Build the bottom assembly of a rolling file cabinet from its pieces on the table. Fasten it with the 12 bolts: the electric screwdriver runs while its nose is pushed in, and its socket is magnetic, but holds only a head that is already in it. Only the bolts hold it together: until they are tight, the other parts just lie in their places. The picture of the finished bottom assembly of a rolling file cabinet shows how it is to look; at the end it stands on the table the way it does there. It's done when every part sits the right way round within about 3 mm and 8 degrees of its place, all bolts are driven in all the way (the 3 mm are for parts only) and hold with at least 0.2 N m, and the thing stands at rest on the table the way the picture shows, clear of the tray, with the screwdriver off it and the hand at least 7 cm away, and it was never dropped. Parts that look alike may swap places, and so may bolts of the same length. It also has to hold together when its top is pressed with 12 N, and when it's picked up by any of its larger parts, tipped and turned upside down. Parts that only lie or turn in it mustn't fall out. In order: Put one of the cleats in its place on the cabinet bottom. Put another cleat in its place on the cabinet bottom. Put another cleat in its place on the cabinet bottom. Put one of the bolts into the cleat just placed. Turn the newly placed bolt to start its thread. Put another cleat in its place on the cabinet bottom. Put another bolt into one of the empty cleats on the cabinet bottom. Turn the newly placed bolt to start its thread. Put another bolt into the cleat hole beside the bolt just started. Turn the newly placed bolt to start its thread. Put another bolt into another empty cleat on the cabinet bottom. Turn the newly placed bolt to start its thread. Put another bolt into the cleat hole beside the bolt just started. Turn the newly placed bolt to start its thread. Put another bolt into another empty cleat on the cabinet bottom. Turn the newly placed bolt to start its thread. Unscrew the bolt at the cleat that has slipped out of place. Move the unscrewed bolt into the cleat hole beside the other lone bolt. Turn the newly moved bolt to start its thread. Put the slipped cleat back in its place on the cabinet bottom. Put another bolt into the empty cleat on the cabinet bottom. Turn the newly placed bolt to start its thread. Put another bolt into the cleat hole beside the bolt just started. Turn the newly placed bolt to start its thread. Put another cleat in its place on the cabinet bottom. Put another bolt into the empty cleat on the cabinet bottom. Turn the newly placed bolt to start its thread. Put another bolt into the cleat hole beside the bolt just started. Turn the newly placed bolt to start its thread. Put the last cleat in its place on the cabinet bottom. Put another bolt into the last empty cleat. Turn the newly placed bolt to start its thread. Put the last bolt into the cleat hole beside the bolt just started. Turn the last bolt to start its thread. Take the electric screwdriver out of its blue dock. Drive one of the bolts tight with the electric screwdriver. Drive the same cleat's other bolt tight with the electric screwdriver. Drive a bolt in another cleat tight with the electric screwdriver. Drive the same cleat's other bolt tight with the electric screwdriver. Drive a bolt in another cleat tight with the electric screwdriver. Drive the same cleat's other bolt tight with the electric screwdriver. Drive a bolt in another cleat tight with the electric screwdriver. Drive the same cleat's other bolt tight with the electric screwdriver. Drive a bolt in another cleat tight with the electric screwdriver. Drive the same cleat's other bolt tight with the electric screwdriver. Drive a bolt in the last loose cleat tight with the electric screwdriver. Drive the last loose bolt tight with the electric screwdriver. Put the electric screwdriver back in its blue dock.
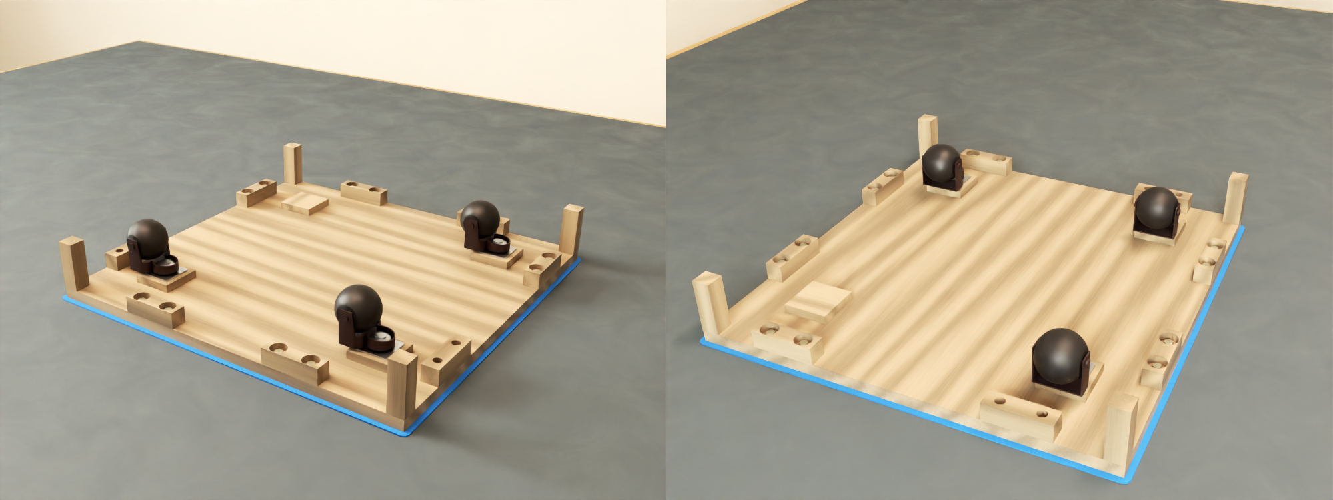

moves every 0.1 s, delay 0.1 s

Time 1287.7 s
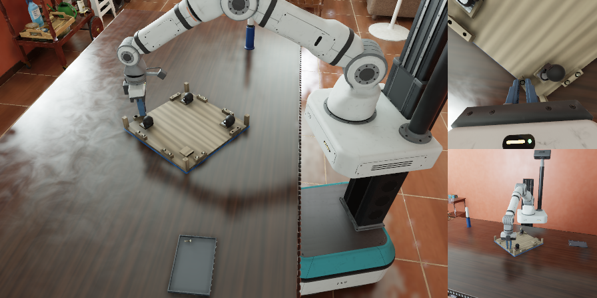C543 R430687496500600500511500401013e512584487

R500495500500499500500
R500497500500484500500
R500498500500464500500
R501500500500451500500
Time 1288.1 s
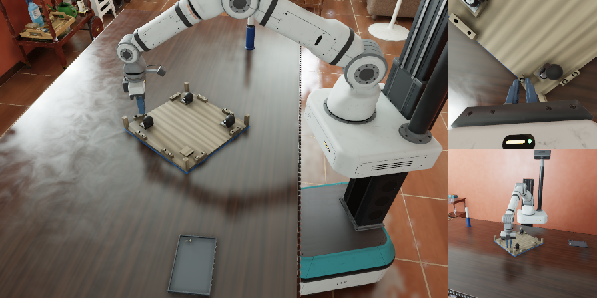C543 R430685496500600500520500402013e513583487

R501500500500448500500
R500500500500448500500
R500499500500448500500
R500500500500448500500
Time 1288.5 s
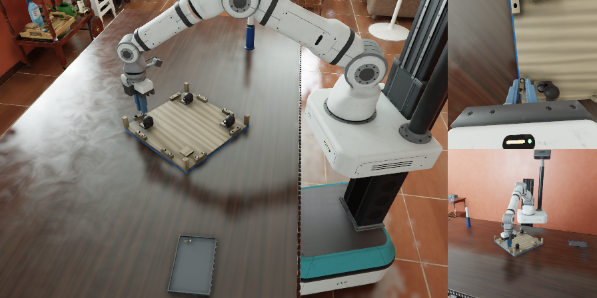C543 R431685496499600500586501449013e513582487

R500500500500447500500
R500500500500447500500
R500500500500448500500
R500499501500448500500
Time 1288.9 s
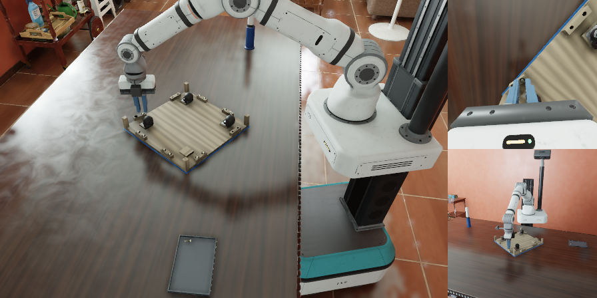C543 R431685496499600500597501525013e513582487

R500499501500448500500
R500500500500448500500
R500500499500448499500
R500500500500447499500
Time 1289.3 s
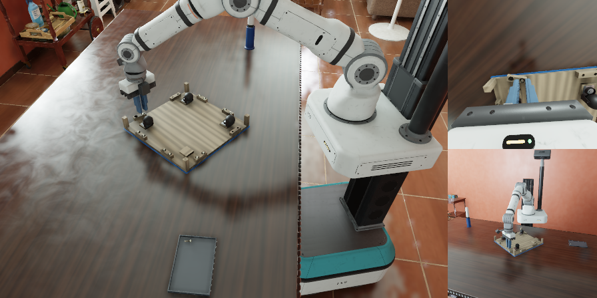C543 R431685496499600500552501585013e513582487

R500499500500447500500
R501499500500448500500
R500499499500448500500
R500500499500448500500
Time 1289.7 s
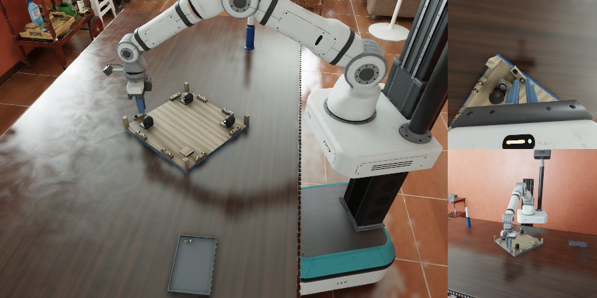C543 R431685497500600499487501599013e513582487

R500500500500448500500
R501500500500448500500
R500500501500448500500
R500500500500463500500
